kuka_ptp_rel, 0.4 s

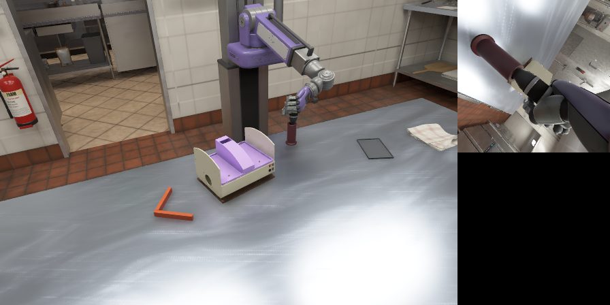R joints -8 71 64 -74 -83 14, 562 -145 164, -47 -86 -19, 88 -42 -23, 0, tips 36 65 102, 19 31 75, 6 29 74, -8 26 68, -19 29 65. Torso joints 682. Base. Camera 1608 -723 711, -80 27 -53, 35 93 -6

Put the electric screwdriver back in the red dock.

PTP_REL {A1 0.45, A2 -0.12, A3 0.5, A4 -0.15, A5 0.44, A6 0.00}
